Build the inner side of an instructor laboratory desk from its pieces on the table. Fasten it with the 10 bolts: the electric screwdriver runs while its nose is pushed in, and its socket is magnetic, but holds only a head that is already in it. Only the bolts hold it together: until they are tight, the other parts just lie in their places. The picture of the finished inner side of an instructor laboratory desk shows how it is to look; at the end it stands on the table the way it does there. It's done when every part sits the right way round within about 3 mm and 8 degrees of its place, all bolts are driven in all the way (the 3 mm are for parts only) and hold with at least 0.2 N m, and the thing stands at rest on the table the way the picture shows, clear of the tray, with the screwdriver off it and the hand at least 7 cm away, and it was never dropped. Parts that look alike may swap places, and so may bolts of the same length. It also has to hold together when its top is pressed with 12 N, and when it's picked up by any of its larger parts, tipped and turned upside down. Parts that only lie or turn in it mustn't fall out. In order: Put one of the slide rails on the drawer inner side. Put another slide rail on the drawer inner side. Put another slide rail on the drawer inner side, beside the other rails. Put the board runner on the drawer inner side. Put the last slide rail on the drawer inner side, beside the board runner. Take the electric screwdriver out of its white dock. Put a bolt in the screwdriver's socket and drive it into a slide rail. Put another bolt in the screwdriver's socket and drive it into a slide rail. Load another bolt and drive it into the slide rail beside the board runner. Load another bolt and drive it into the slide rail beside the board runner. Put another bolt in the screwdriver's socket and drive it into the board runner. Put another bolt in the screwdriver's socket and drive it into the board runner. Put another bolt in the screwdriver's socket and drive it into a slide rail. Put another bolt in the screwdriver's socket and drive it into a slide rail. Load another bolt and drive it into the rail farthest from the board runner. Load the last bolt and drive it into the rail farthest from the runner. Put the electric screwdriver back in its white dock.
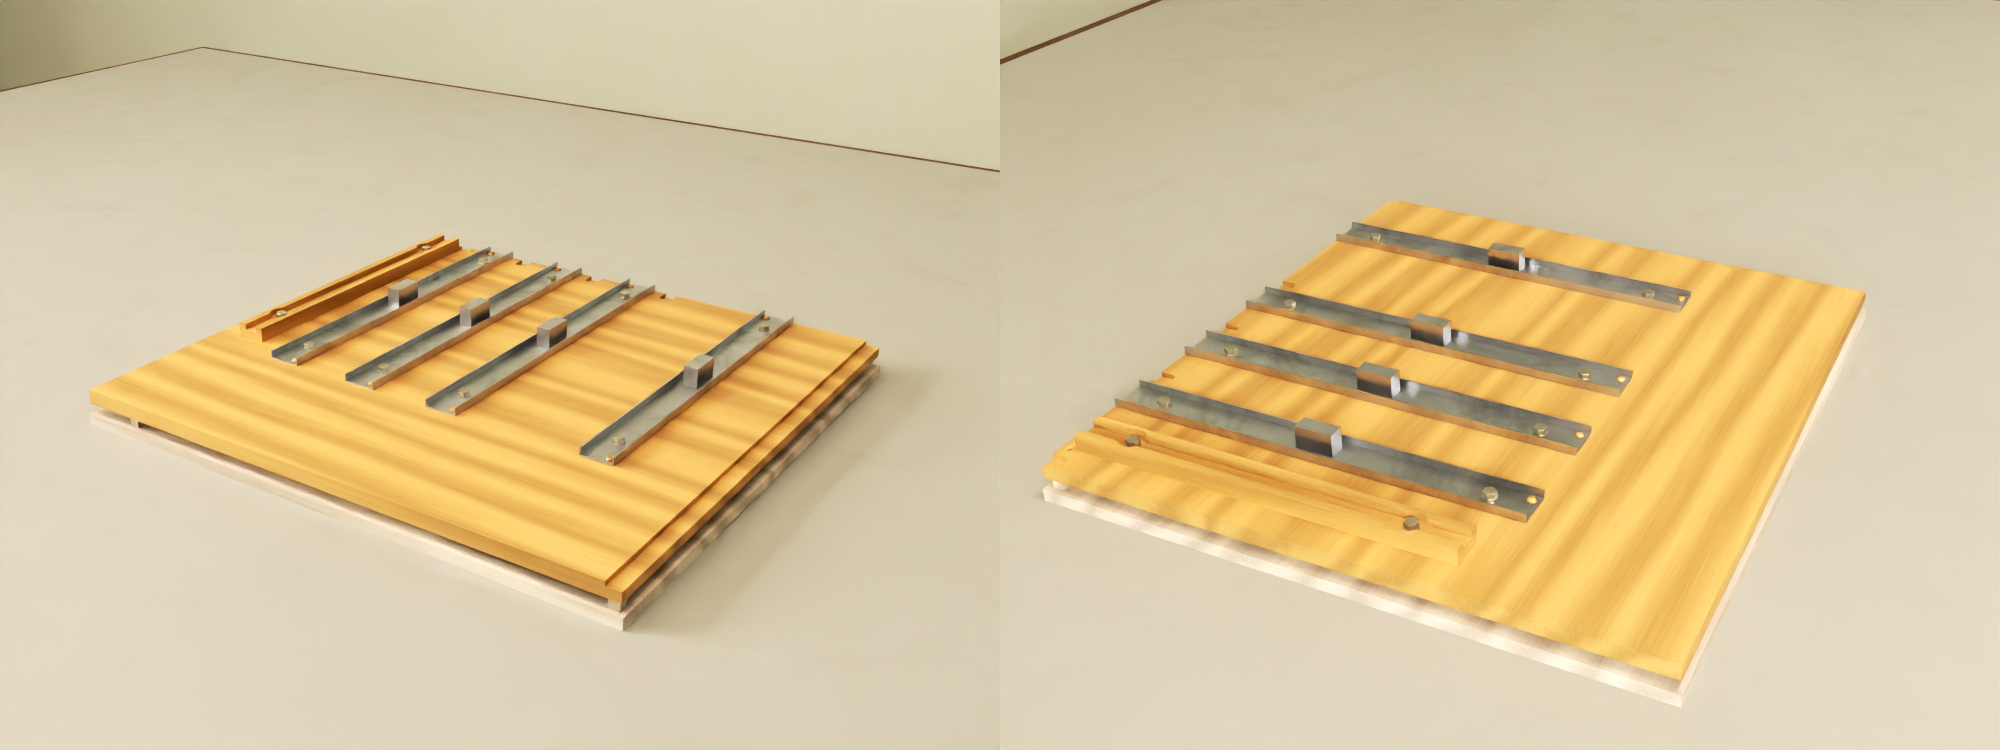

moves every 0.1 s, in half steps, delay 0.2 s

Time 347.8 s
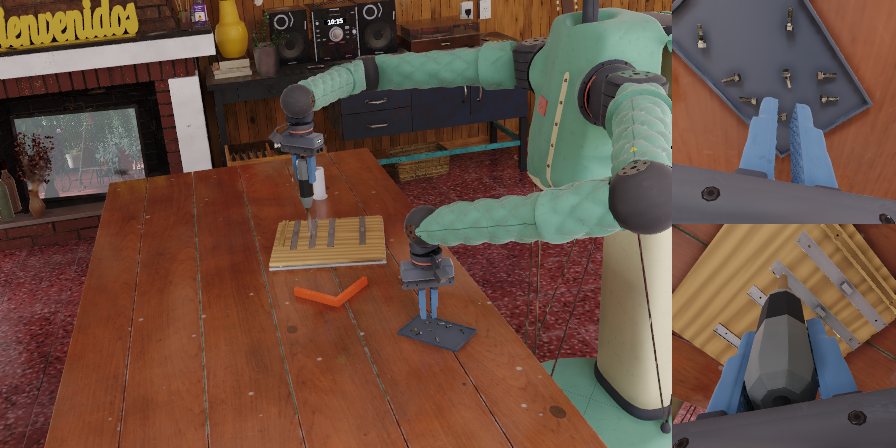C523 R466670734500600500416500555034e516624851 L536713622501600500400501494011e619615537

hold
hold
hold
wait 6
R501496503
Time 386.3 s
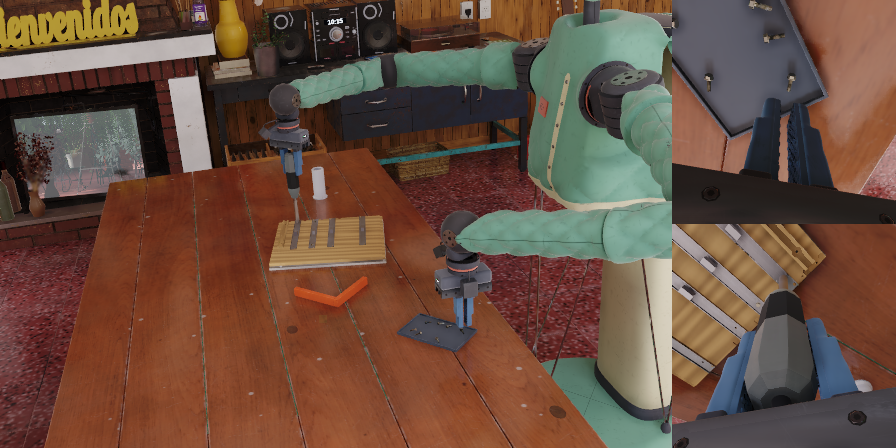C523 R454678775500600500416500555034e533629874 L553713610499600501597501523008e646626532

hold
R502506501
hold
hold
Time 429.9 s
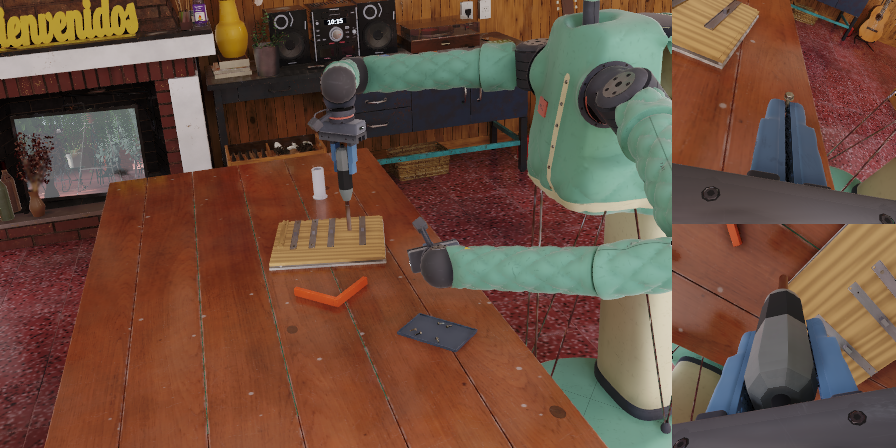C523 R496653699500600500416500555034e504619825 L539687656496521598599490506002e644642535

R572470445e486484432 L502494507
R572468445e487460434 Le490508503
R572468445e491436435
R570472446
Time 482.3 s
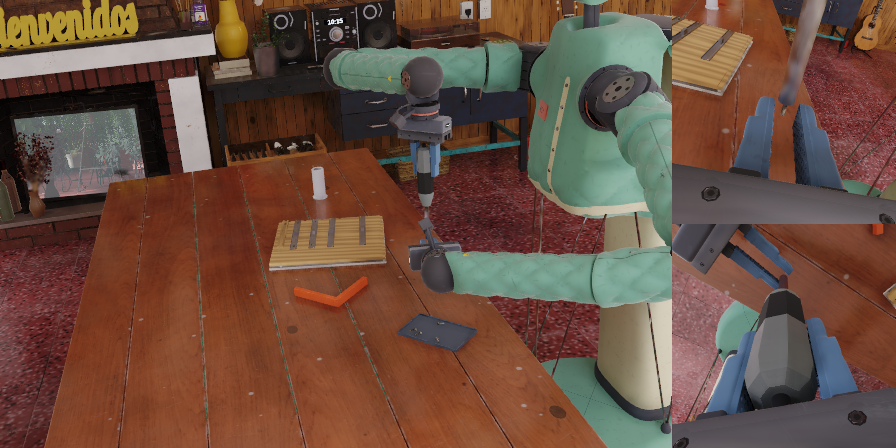C523 R540643658500600500416500555034e499603776 L539685657496514599600499504016e643646535

R483482519 L503504472487496483500
R466488531 L504514465476490466500
R457496540 L503522467467484455500
R448506547 L502530471461478446500
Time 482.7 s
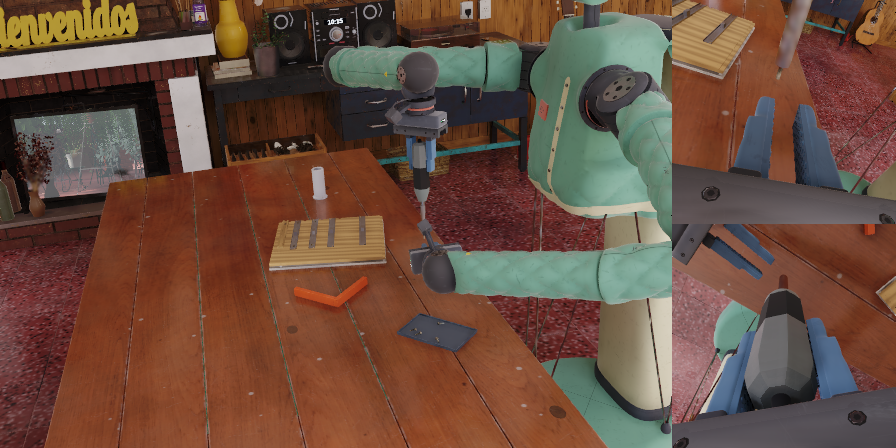C523 R537641660500600500416500555034e499602779 L540686652496521598599490506016e645643534

R445510549 L502532471456474443500
R445510549 L502534471456468444500
R446510551e503514554 L503532472455464446500
R446512551 L503532472454460448494
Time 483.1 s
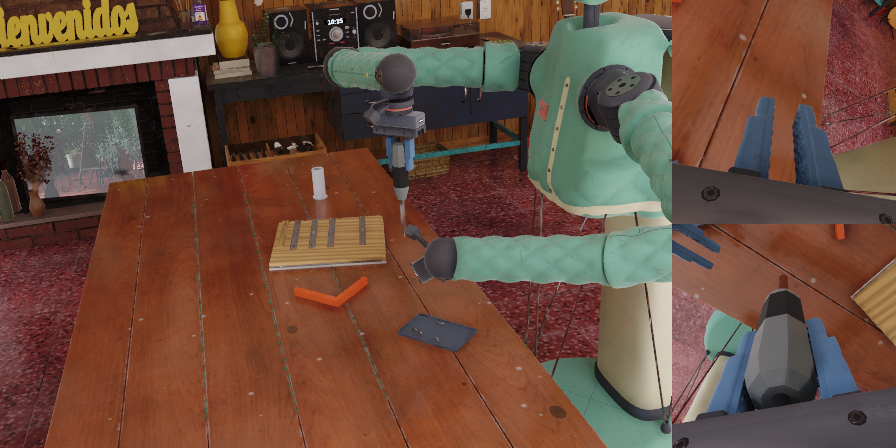C523 R525643670500600500416500555034e499605791 L540693644495550586585457530016e647635533

R444510552 L503532472454454450500
R444510552 L503532472454450455500
R441510554 L503532467452446460500
R441512554 L504532465451442464500e458492505
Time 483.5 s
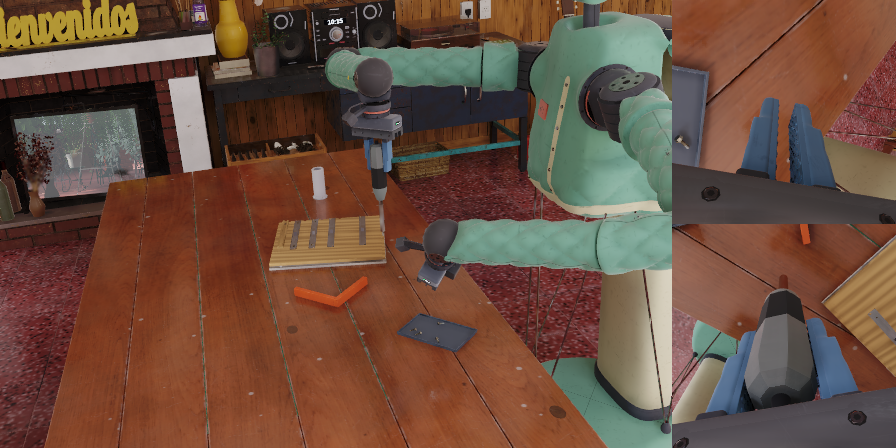C523 R513646681500600500416500555034e500608804 L541701638495577564551447568010e644630532

R442514552 L505530466452438468500
R439514555 L504528465452434475500
R435514558 L505528466452434481500
R433514559 L503520473458444487500
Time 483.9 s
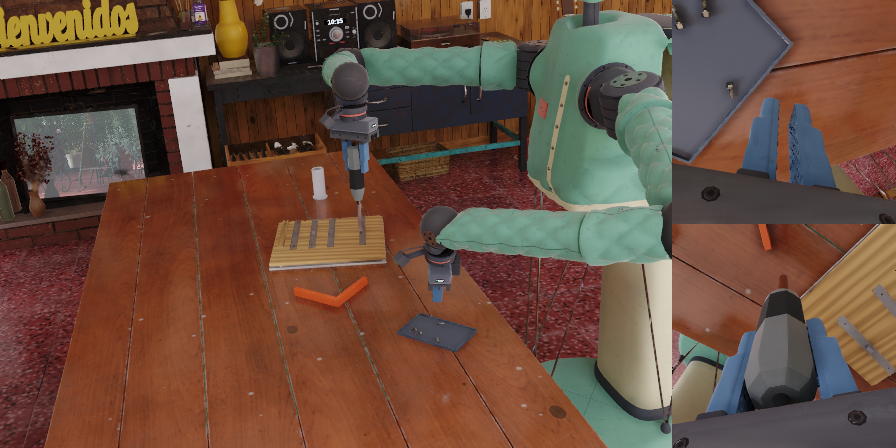C523 R499650692500600500416500555034e502611816 L542708630496595530501470595010e638628533

R430516562e513512543 L503514478467456491500e447506511
R431516565 L505508487479472495500
R431514565 L505502493488486498500
R432512563
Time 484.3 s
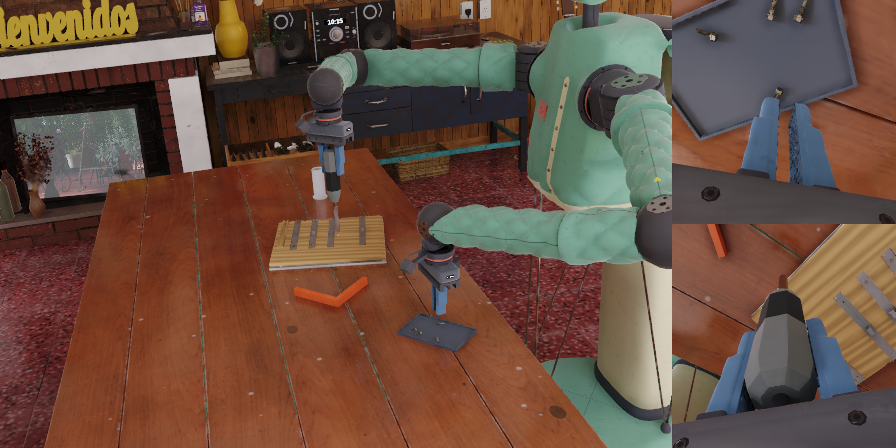C523 R484655705500600500416500555034e505614827 L542713624499600502464497593010e629629535

R432516561e510510527
R430516562
R428516562 L501498503
R429518564
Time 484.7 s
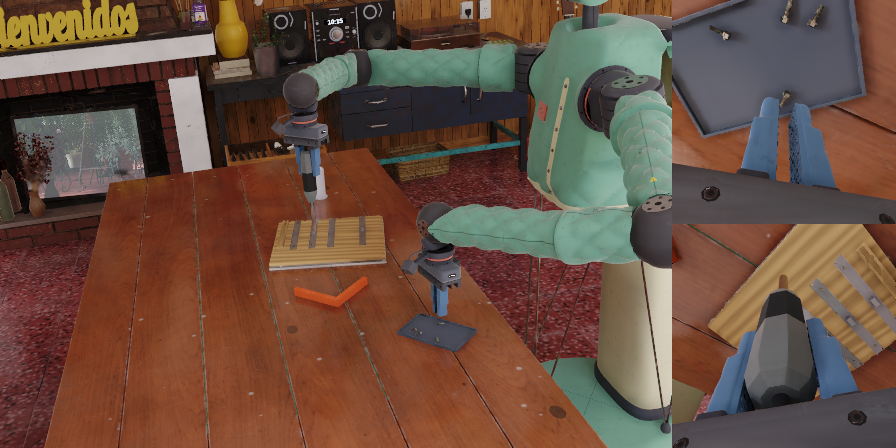C523 R469659718500600500416500555034e508616837 L542713623499600499460501592010e627629535

R432516561
R435516558e504508508
R444514552
R458512541
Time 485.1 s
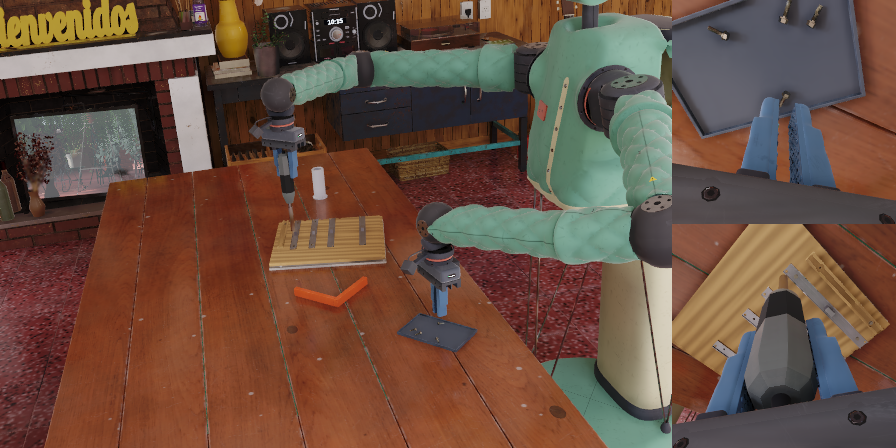C523 R453664731500600499416500555034e511618843 L542713624499600499460501592010e627629535

R474508527
R487504514
R496500505500500500500
hold
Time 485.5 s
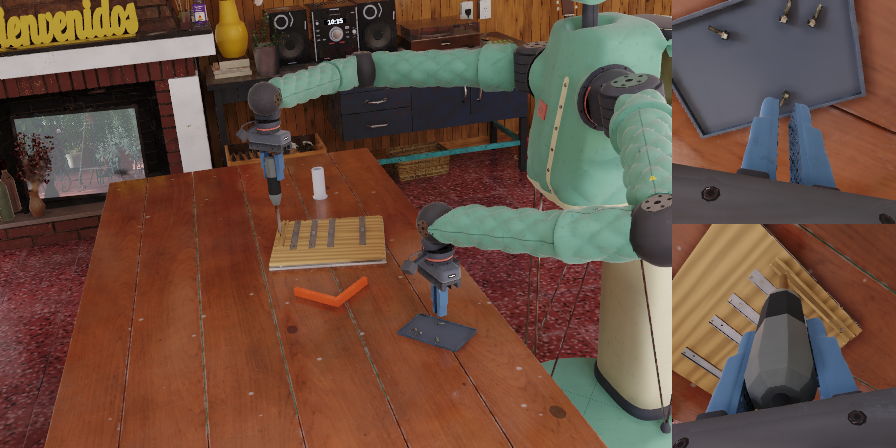C523 R444668739500600500416500555034e513620846 L542713623499600499460501592010e627629535

hold
hold
hold
hold
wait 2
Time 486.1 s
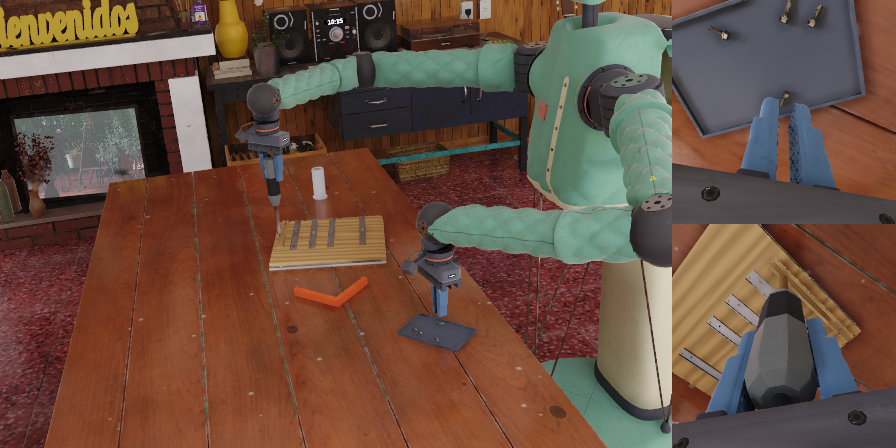C523 R444668739500600500416500555034e513620846 L542713623499600499460501592010e627629535

hold
hold
hold
hold
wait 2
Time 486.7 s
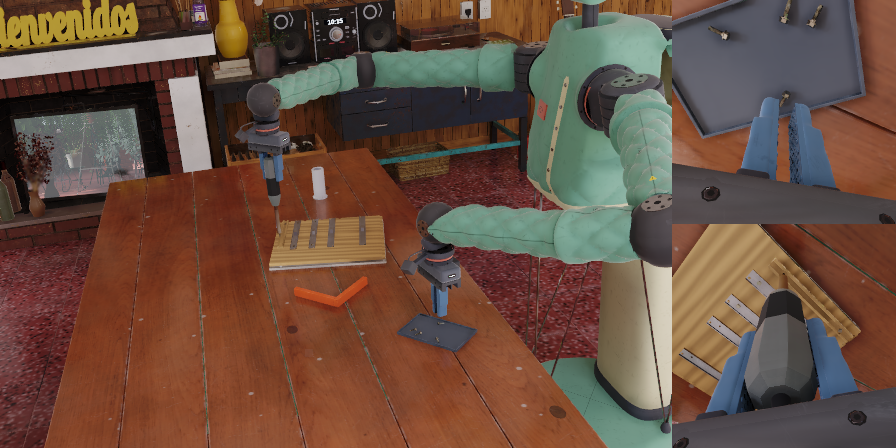C523 R444668739500600500416500555034e513620846 L542713623499600499460500592010e627629535

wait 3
R501496503
R501498503
R503502503
R503506503
R503508503
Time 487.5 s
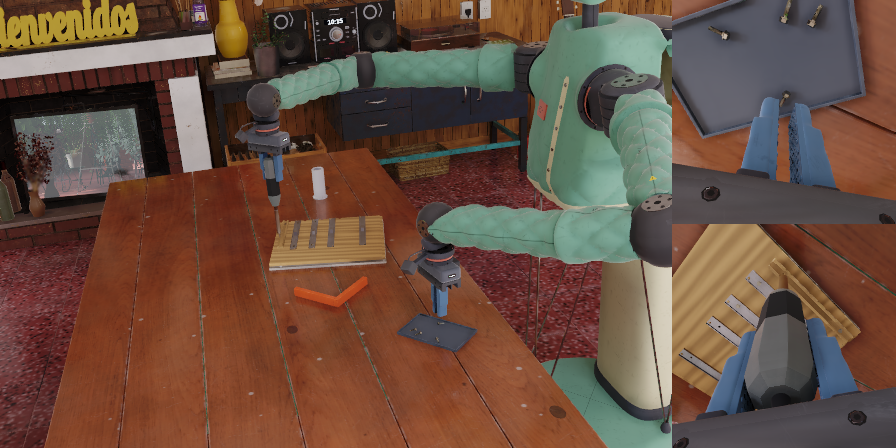C523 R444668739500600500416500555034e513620846 L542713623499600499460500592010e627629535

R503508503
R503506503
R503504503
R504502501
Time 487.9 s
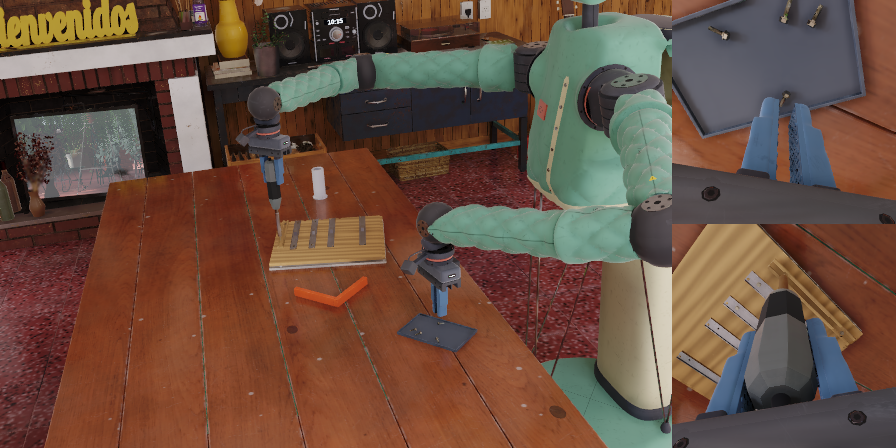C523 R444671739500600500416500555034e513621846 L542713623499600499460501592010e627629535

R502502501
R501500503
R501500503
hold
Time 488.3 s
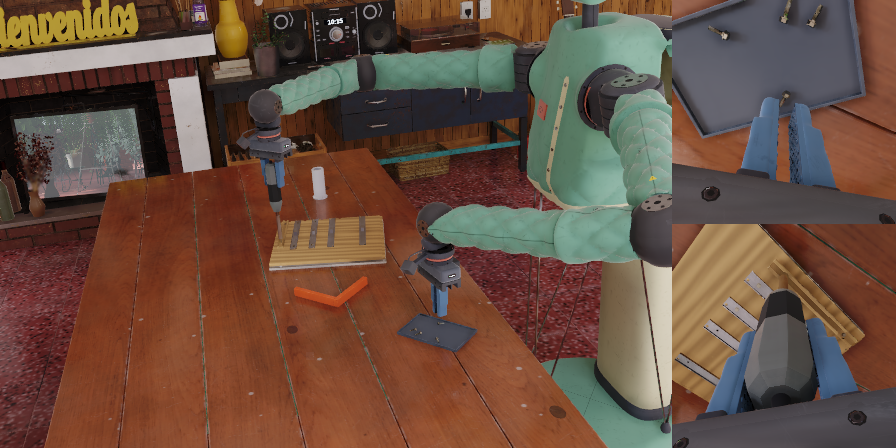C523 R444673739500600500416500555034e513622846 L542713623499600499460500592010e627629535

R501498503
hold
hold
hold
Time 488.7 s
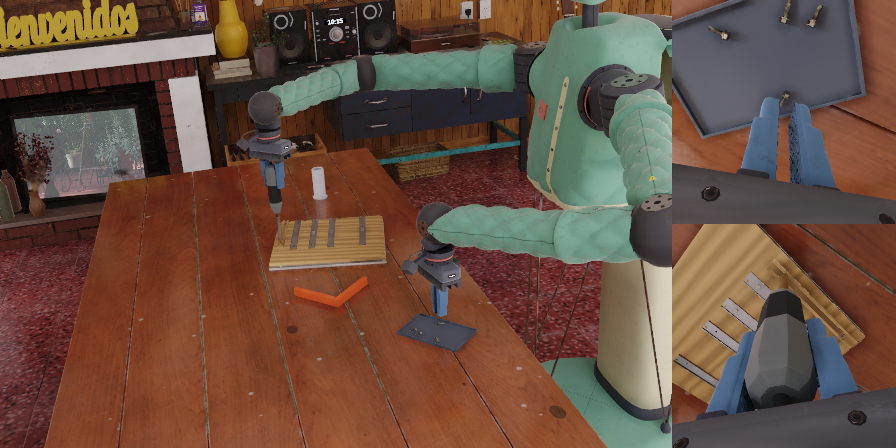C523 R444674739500600500416500555034e513623846 L542713623499600499460501592010e627629535

hold
hold
hold
hold
hold
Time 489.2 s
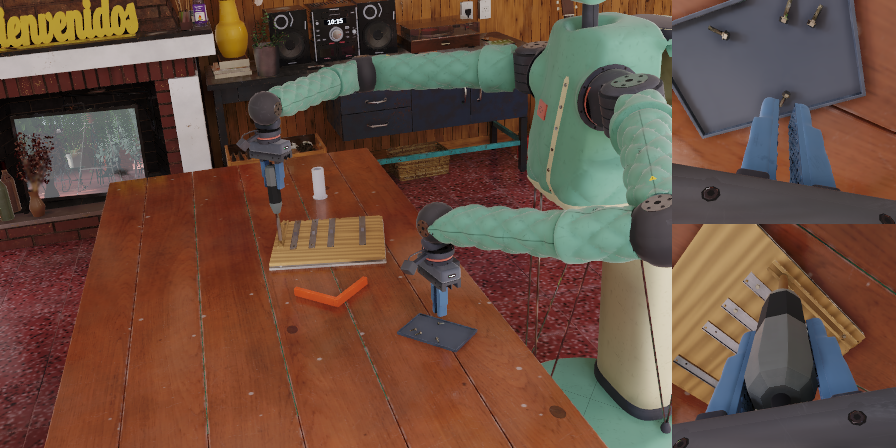C523 R444674739500600500416500555034e513623846 L542713623499600499460500592010e627629535

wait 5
R502500501
R502506501
R503508503
R503506503
hold
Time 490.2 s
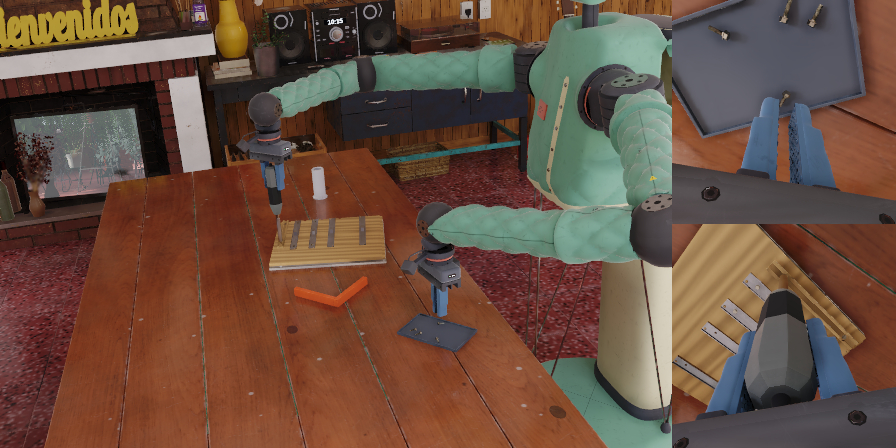C523 R444675739500600500416500555034e513623846 L542713623499600499460500592010e627629535

hold
hold
hold
R501504503e496532486
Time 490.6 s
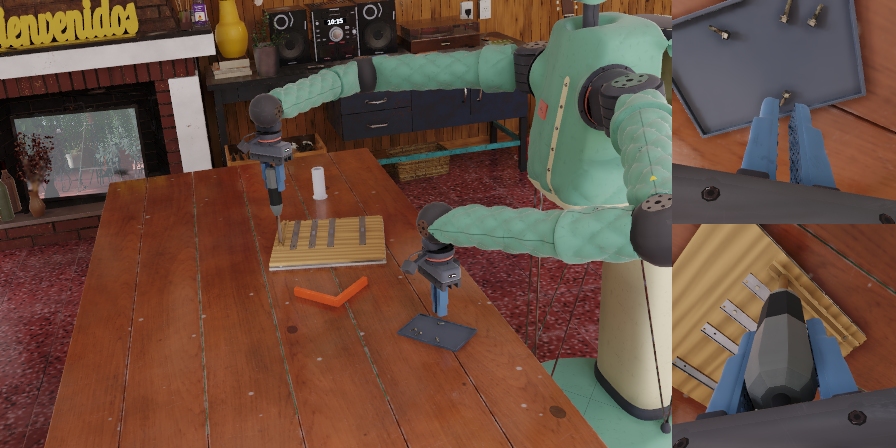C523 R444675739500600500416500555034e513624846 L542713623499600499460500592010e627629535

R501506503 Le492508504
hold
R502506501
R502506501
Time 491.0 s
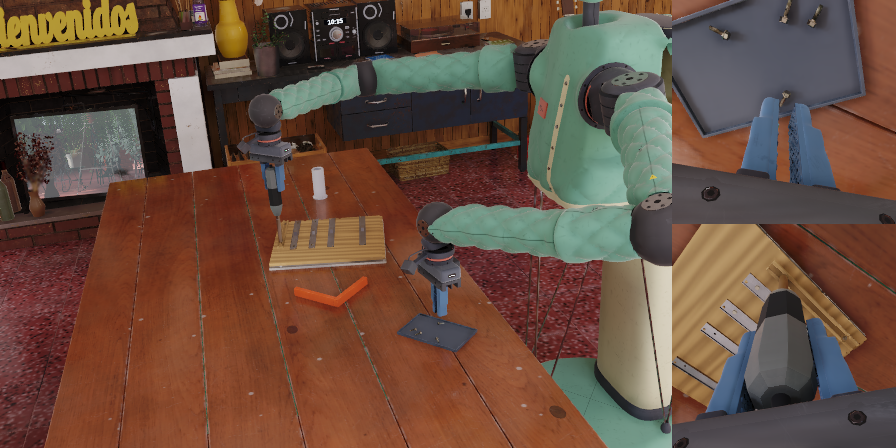C523 R444676739500600500416500555034e513627845 L542713623499600499460500592010e627629535

hold
R501508503
hold
hold
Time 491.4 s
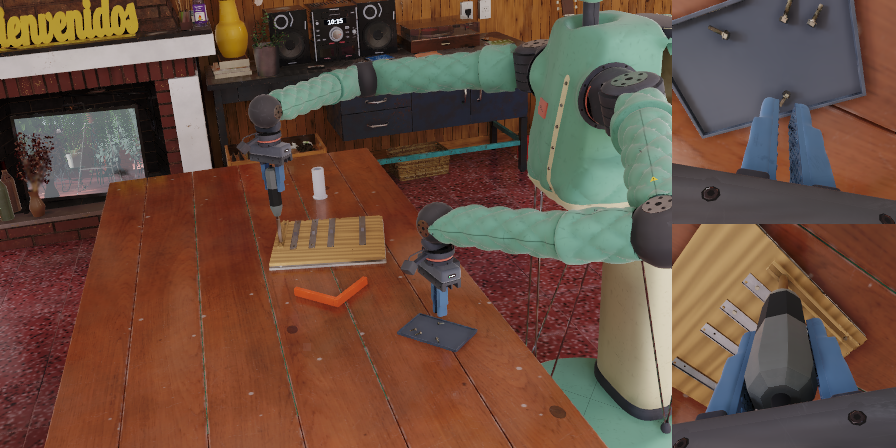C523 R444676739500600500416500555034e513627845 L542713623499600499460500592010e627630535

R504506501
R504508501
hold
hold
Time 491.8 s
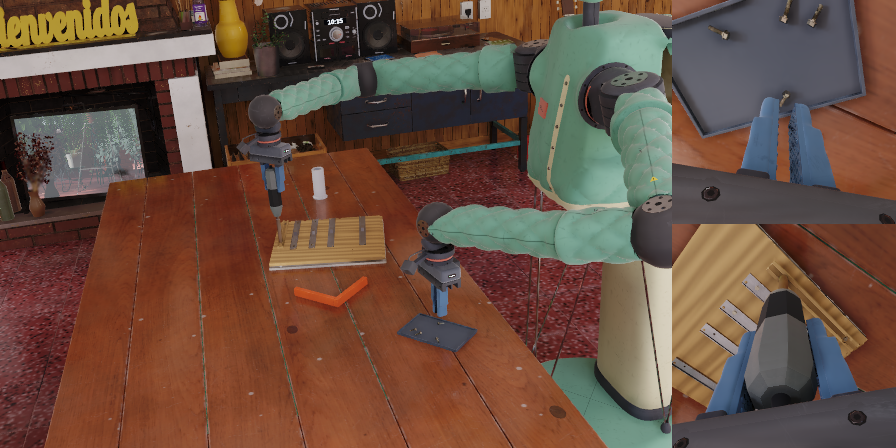C523 R444676739500600500416500555034e513627845 L542713623499600499460500592010e627630535

hold
hold
R501508503
hold
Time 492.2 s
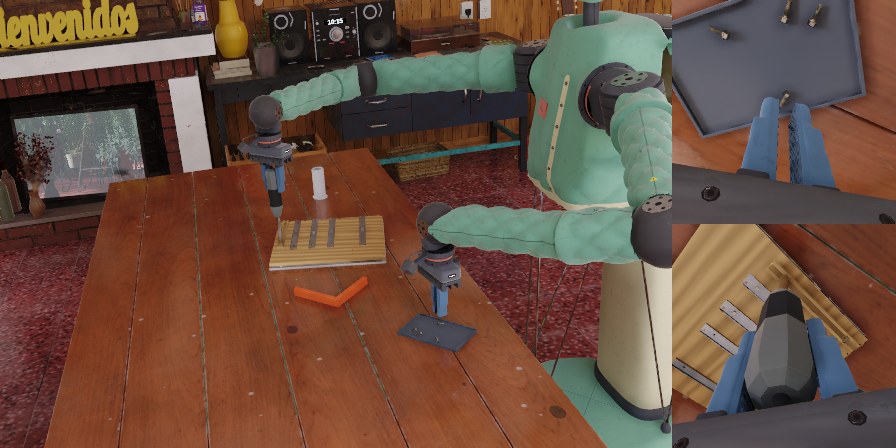C523 R444676739500600500416500555034e513627845 L542713623499600499460500592010e627630535

hold
hold
hold
hold
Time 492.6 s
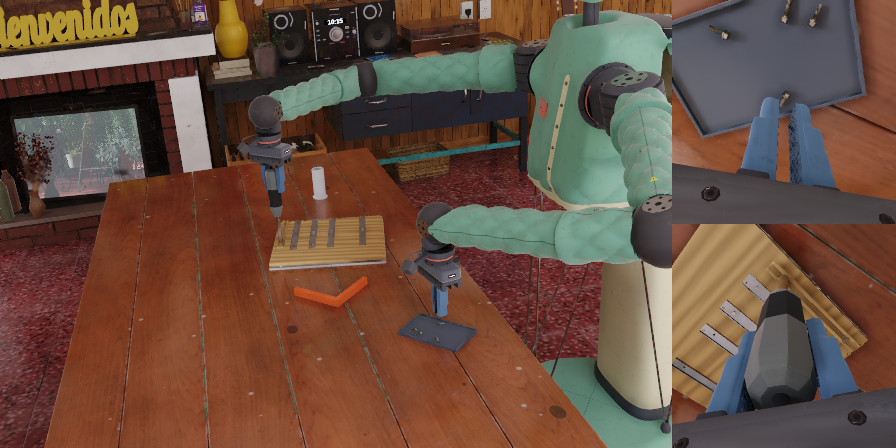C523 R444676739500600500416500555034e513627845 L542713623499600499460500592010e627630535

R502508501
hold
hold
hold
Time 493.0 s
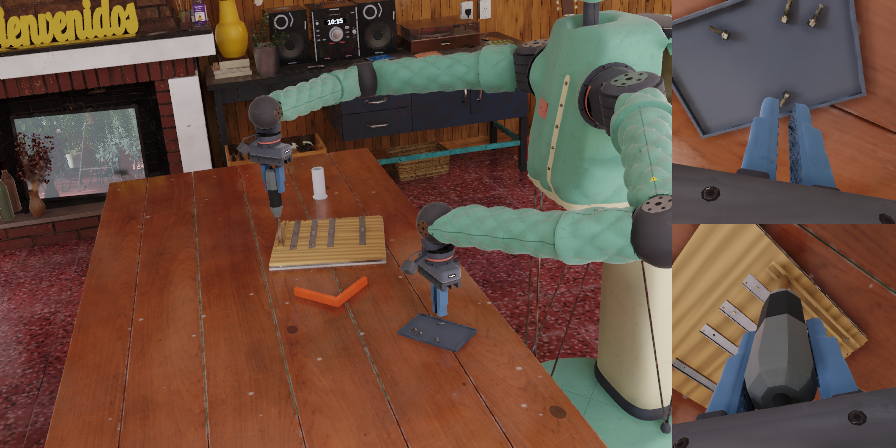C523 R444677739500600500416500555034e513627845 L542713623499600499460500592010e627630535

hold
hold
hold
R503508503
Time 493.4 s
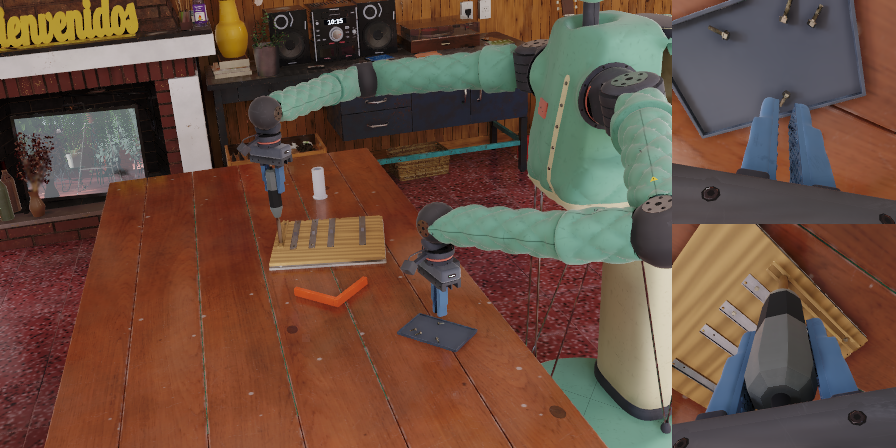C523 R444677739500600500416500555034e513627845 L542713623499600499460500592010e627630535

hold
hold
hold
R502506501
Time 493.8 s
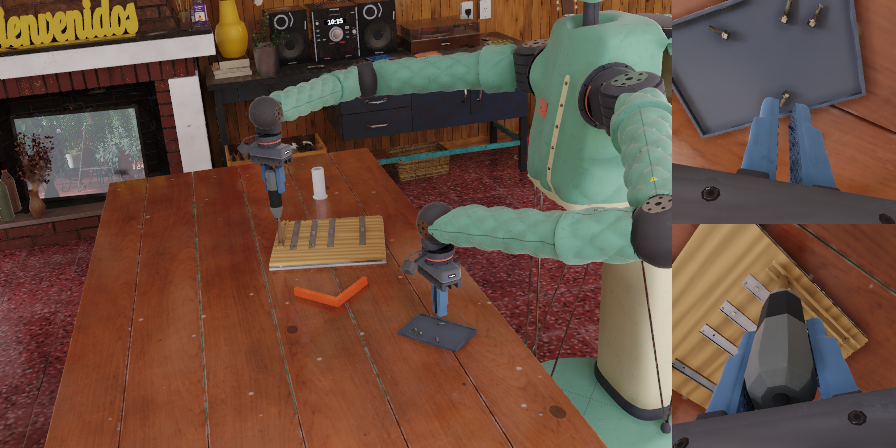C523 R444677739500600500416500555034e513628846 L542713623499600499460500592010e627630535

hold
R502508501
hold
hold
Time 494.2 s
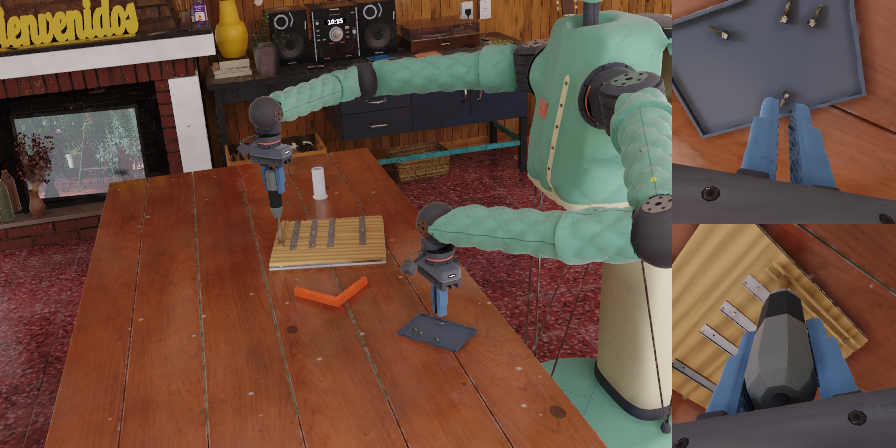C523 R444677739500600500416500555034e513627845 L542713623499600499460500592010e627630535

hold
hold
hold
hold
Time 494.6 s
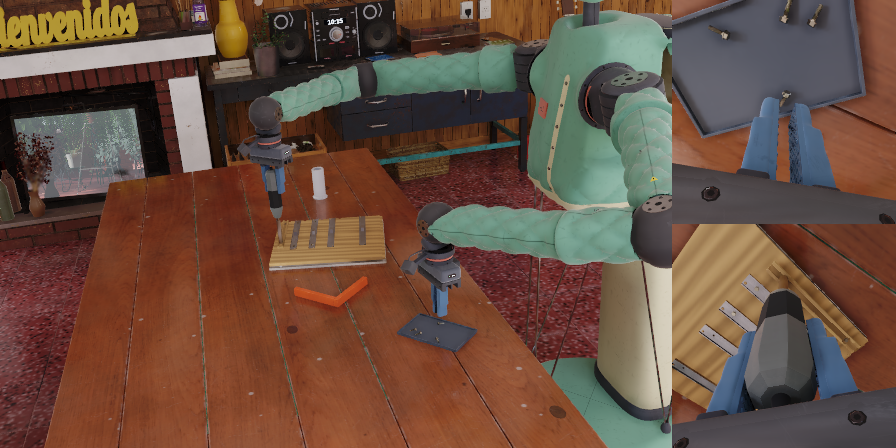C523 R444677739500600500416500555034e513628845 L542713623499600499460500592010e627630535

hold
hold
hold
hold
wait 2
